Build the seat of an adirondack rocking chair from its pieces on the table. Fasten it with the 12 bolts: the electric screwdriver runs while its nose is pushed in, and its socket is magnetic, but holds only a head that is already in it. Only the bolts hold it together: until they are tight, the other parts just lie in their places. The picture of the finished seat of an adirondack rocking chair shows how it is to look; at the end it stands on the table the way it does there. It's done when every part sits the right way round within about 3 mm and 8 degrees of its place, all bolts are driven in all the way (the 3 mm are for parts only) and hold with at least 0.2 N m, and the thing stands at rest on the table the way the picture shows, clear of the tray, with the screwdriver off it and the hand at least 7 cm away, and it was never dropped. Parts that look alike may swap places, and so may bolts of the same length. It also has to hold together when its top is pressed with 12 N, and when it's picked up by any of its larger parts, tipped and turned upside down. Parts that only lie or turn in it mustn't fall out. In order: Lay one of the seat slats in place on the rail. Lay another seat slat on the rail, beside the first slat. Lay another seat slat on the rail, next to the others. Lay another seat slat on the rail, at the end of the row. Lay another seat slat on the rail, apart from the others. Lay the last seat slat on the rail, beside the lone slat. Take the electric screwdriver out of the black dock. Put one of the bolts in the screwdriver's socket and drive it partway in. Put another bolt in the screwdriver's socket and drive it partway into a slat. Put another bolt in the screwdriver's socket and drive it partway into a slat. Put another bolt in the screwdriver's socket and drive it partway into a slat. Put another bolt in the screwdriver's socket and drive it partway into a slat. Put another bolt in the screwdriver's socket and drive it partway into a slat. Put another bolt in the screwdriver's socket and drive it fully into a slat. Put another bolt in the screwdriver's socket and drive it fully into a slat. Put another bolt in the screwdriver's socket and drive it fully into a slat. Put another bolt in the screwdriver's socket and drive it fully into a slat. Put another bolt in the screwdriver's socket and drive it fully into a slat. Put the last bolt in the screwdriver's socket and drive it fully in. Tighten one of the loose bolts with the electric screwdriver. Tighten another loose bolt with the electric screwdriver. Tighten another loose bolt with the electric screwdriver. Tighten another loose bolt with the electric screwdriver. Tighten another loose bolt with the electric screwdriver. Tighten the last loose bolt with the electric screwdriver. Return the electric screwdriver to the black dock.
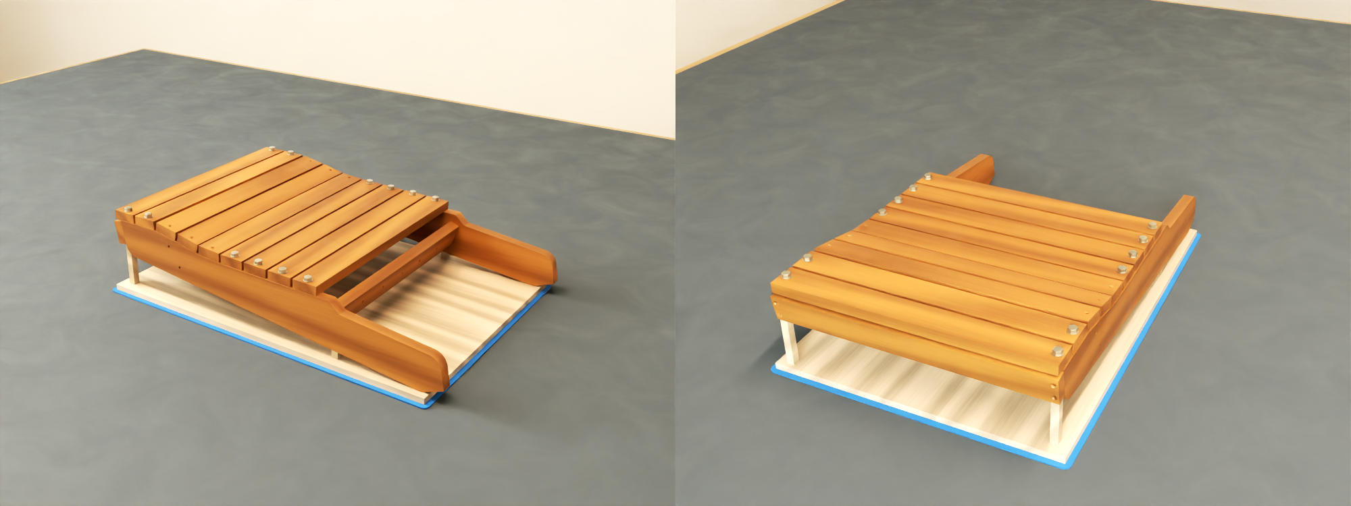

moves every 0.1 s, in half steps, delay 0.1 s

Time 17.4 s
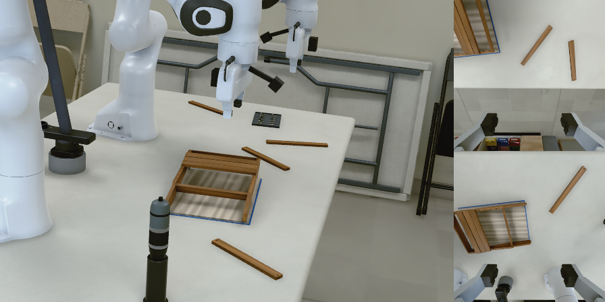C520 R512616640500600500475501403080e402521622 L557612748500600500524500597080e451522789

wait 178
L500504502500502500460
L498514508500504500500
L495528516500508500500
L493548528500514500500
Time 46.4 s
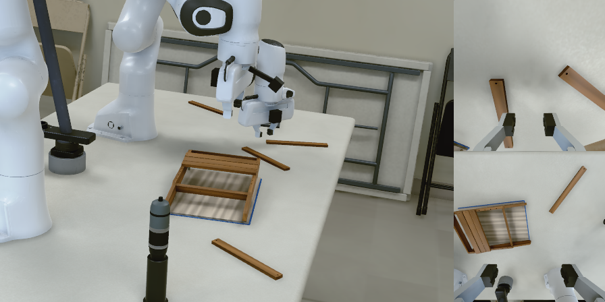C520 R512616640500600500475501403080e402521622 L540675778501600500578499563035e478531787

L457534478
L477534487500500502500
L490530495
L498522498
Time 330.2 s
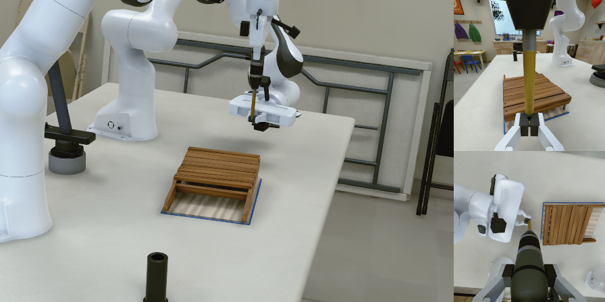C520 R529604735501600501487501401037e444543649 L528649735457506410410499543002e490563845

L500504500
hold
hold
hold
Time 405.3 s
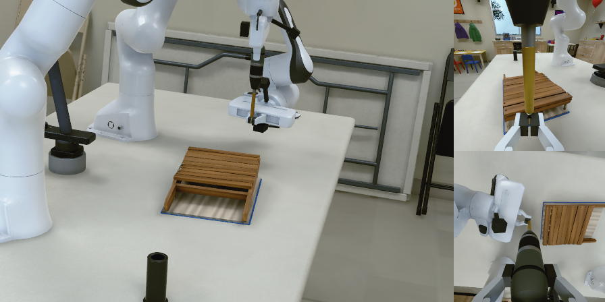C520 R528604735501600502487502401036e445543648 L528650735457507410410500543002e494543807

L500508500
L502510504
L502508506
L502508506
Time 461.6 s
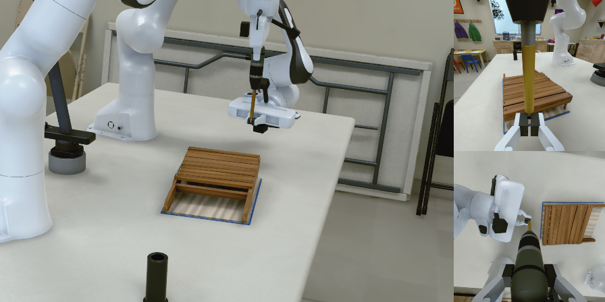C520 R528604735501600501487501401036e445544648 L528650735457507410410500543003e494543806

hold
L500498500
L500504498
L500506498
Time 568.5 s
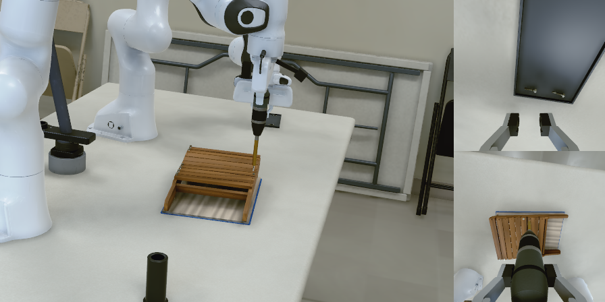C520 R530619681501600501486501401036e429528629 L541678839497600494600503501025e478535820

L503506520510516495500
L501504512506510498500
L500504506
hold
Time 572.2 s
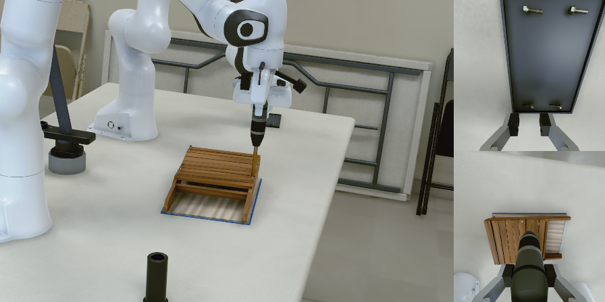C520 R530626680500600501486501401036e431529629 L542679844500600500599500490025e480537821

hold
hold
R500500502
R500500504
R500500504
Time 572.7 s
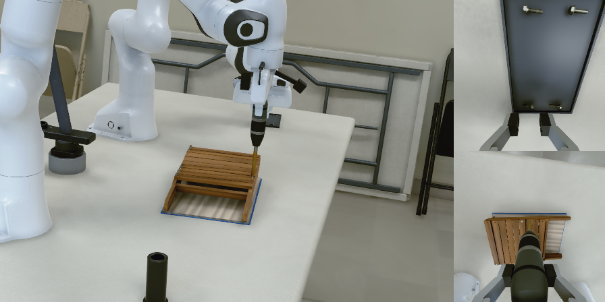C520 R530626680500600501486501401036e431529629 L542679844500600500599500490025e480537821

R500500504
R500498504
hold
R500500500
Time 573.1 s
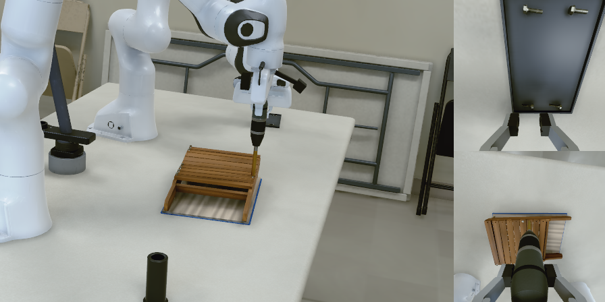C520 R530626681500600500486500401036e432530629 L542679844500600500599500490025e480537821

R500500498
R500500496
hold
hold
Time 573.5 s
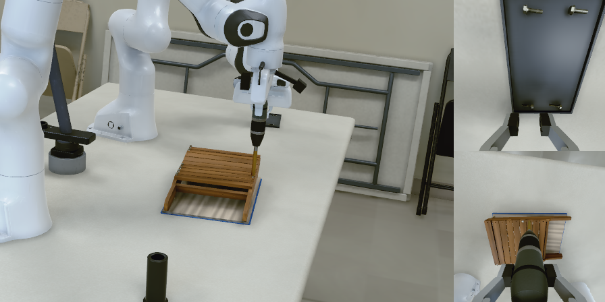C520 R530626680501600500486500401036e431530629 L542679844500600500599500490025e480537821

hold
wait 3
R500502500
R500506500
R500508500
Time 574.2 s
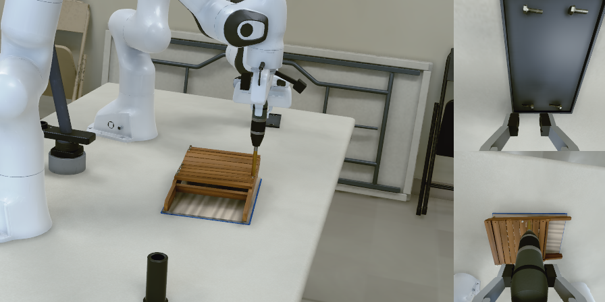C520 R530627680501600501486501401036e431530629 L542679844500600500599500490025e480537821

R500510498
hold
hold
hold
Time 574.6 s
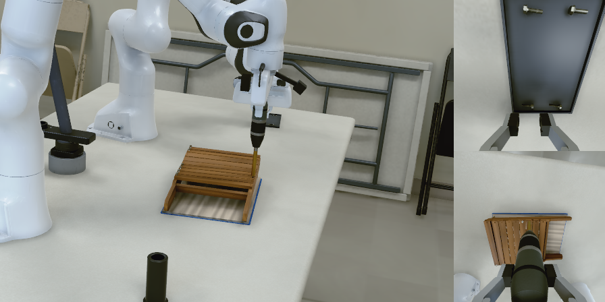C520 R530627680500600501487501401036e432530629 L542679844500600500599500490025e480537821

hold
hold
hold
hold
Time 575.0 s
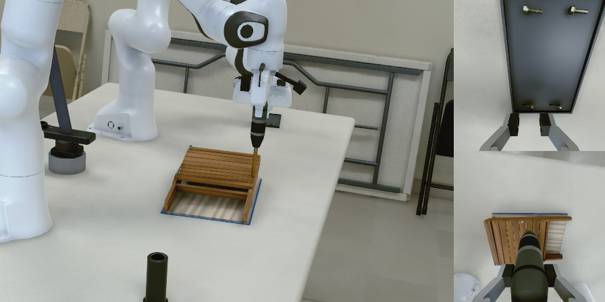C520 R530627680500600501487501401036e432530629 L542679844500600500599500490025e480537821

hold
hold
hold
hold
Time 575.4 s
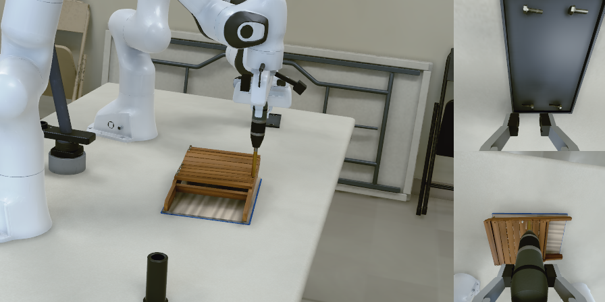C520 R530627680500600501487501401036e432530629 L542679844500600500599500490025e480537821

hold
hold
hold
hold
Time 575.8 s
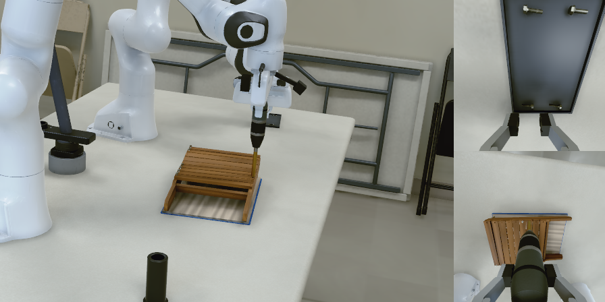C520 R530627680500600501487501401036e432530629 L542679844500600500599500490025e480537821

R498506500
R498508500
hold
hold
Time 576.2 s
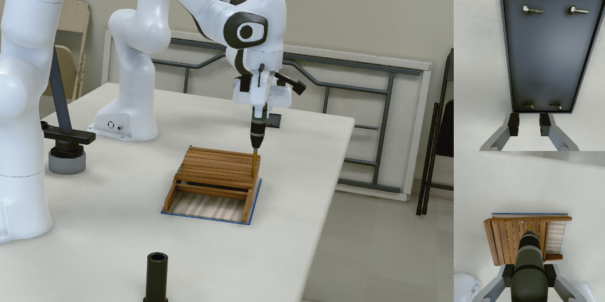C520 R530628680501600501486501401036e432530629 L542679844500600500599500490025e480537821

hold
R500508500
hold
hold
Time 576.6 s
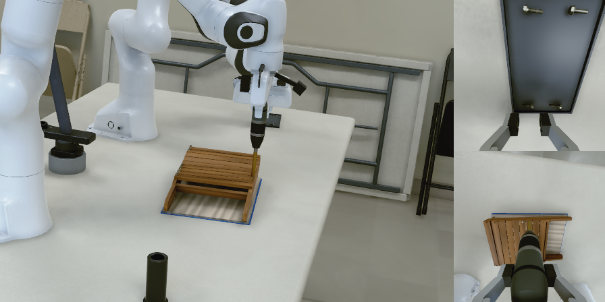C520 R530628680500600501486501401036e432530629 L542679844500600500599500490025e480537821

hold
hold
hold
R500508500
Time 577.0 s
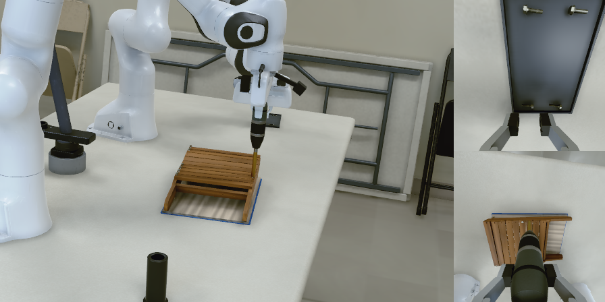C520 R530628680500600501486501401036e432530629 L542679844500600500599500490025e480537821

hold
hold
hold
R500508500
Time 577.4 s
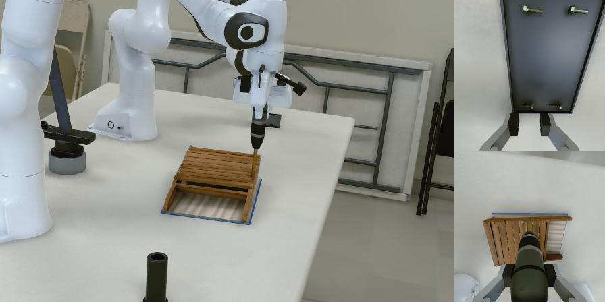C520 R530628680500600500486501401036e432530629 L542679844500600500599500490025e480537821

R498508498
R498508498
hold
hold
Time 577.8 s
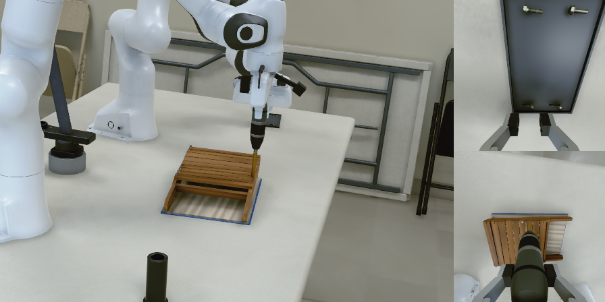C520 R530628680501600501486501401036e432530629 L542679844500600500599500490025e480537821

R500508500
hold
hold
hold
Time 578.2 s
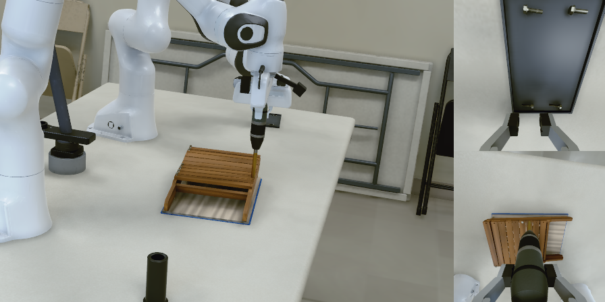C520 R530628680500600501486501401036e432530629 L542679844500600500599500490025e480537821

hold
hold
hold
hold
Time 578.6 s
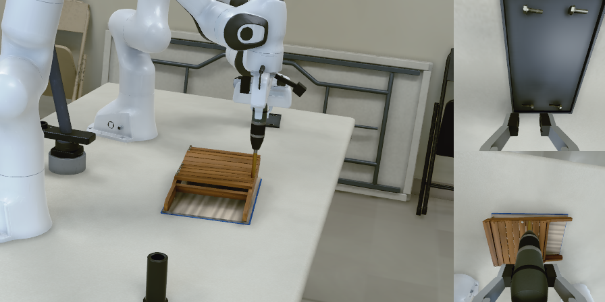C520 R530629680500600501487501401036e432530629 L542679844500600500599500490025e480537821

hold
hold
hold
R500504500
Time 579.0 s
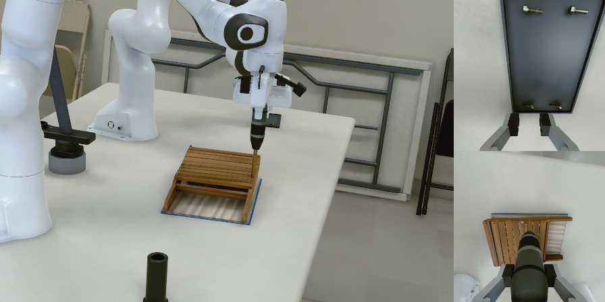C520 R530629680500600501487501401036e432530629 L542679844500600500599500490025e480537821

R500498500
R500496500
hold
hold
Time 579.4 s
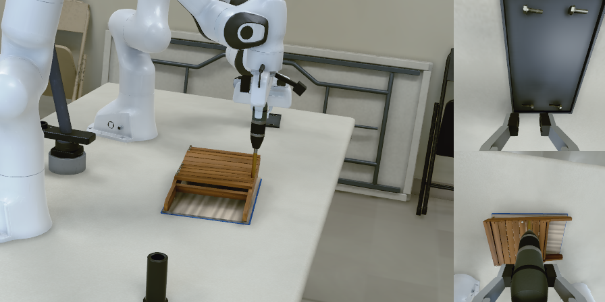C520 R530628680500600501486501401036e432530629 L542679844500600500599500490025e480537821

hold
hold
hold
hold
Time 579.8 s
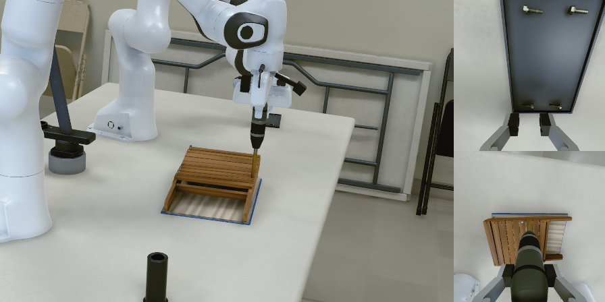C520 R530628680500600501486501401036e432530629 L542679844500600500599500490025e480537821

hold
hold
hold
hold
hold
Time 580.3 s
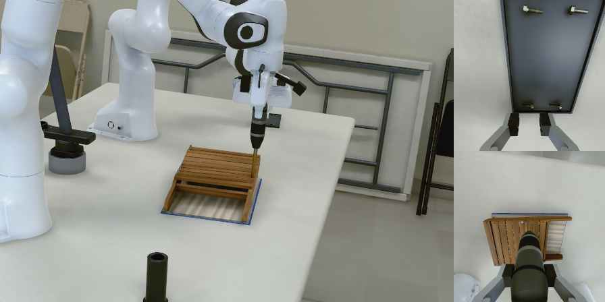C520 R530628680500600501486501401036e432530629 L542679844500600500599500490025e480537821

hold
hold
hold
hold
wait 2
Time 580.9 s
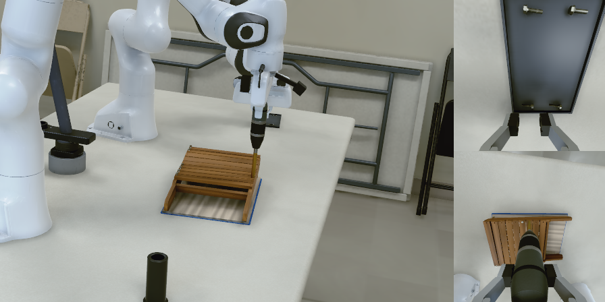C520 R530628680500600501486501401036e432530629 L542679844500600500599500490025e480537821

hold
hold
hold
hold
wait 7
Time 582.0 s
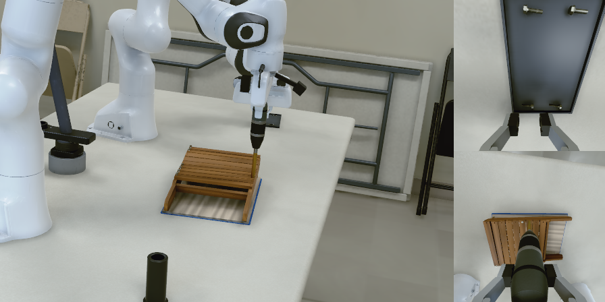C520 R530628680500600501486501401036e432530629 L542679844500600500599500490025e480537821

hold
hold
hold
hold
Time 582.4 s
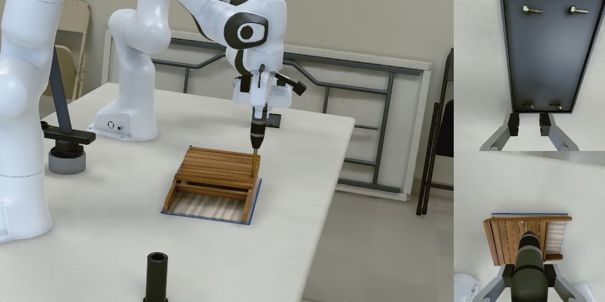C520 R530628680500600501486501401036e432530629 L542679844500600500599500490025e480537821

hold
hold
hold
hold
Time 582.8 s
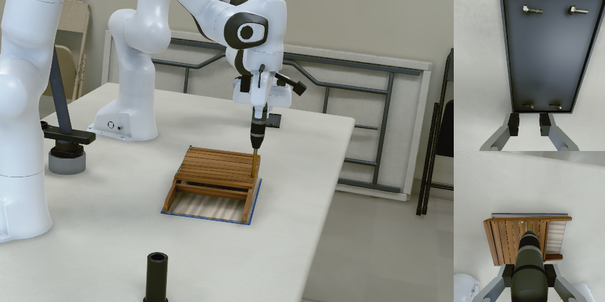C520 R530628680500600501486501401036e432530629 L542679844500600500599500490025e480537821

hold
hold
hold
hold
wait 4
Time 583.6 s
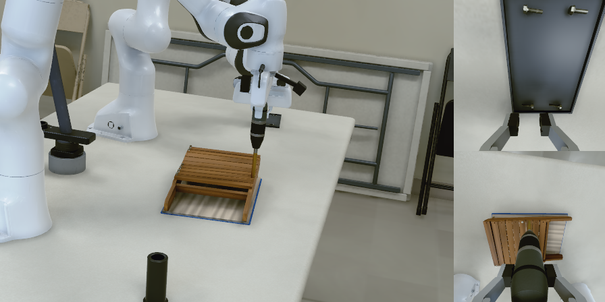C520 R530628680500600501486501401036e432530629 L542679844500600500599500490025e480537821

hold
hold
hold
hold
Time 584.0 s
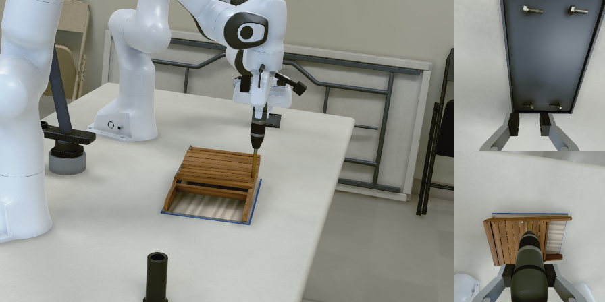C520 R530628680500600501486501401036e432530629 L542679844500600500599500490025e480537821

hold
hold
hold
hold
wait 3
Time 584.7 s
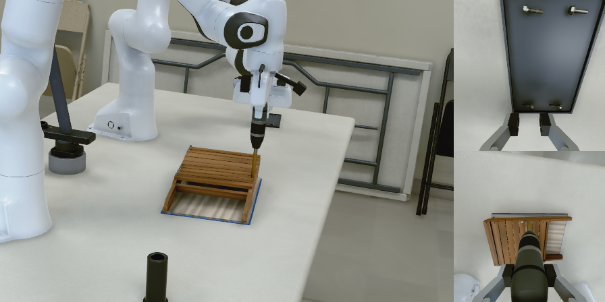C520 R530628680500600501486501401036e432530629 L542679844500600500599500490025e480537821

hold
hold
hold
hold
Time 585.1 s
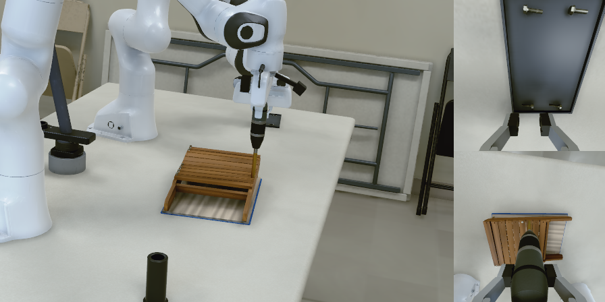C520 R530628680500600501486501401036e432530629 L542679844500600500599500490025e480537821

hold
hold
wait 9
L500508502
L500516502
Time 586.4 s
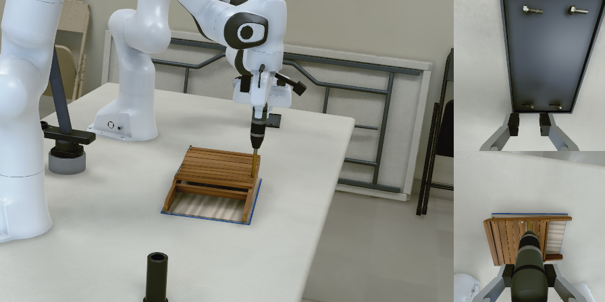C520 R530628680500600501486501401036e432530629 L542679844500600500599500490025e480537821

L500522500
L500520500
L500516500
L502510500
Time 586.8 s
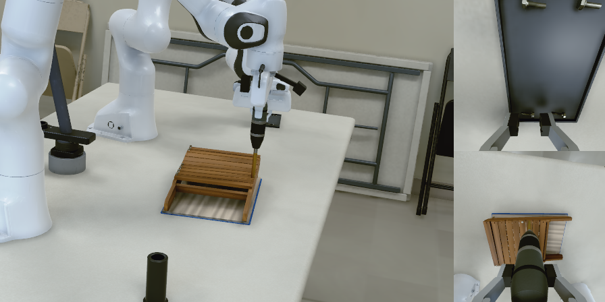C520 R530628680500600501486501401036e432530629 L541683844500600500599500490025e483539822

L502506500
L500504500
L500502500
hold
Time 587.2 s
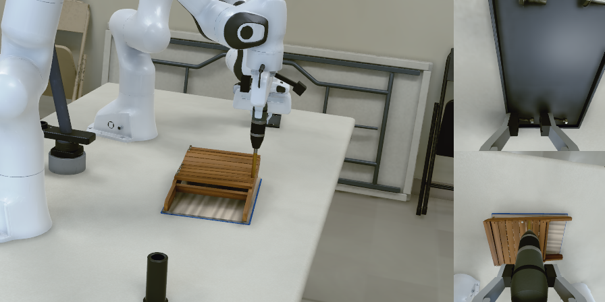C520 R530628680500600501486501401036e432530629 L542685844500600500599500490025e484540823

hold
L500500500500500500497
L500500500500500500496
hold
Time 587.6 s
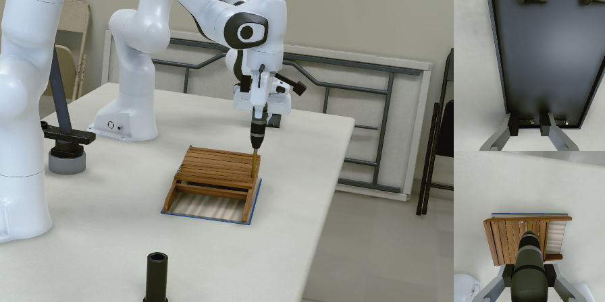C520 R530628680500600501486501401036e432530629 L542685844500600500599500490024e484540823

L500500500500500500497
hold
L500500500500500500497
hold
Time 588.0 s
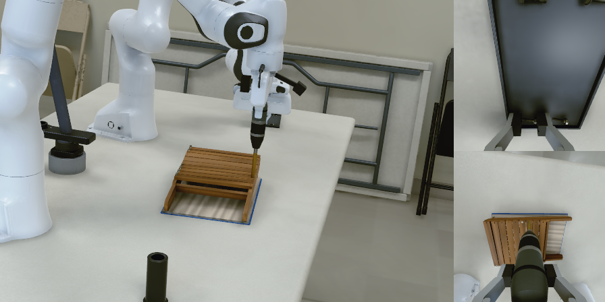C520 R530628680500600501486501401036e432530629 L542685844500600500599500490018e484540823

hold
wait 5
L500500502
L500500506
L500498508
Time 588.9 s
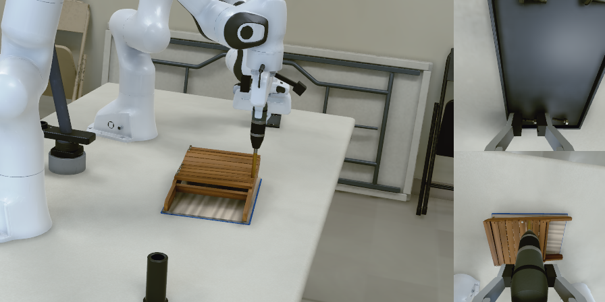C520 R530628680500600501486501401036e432530629 L542685844500600500599500490017e484540823

L500498508
L500498508
hold
L500500502500500500505
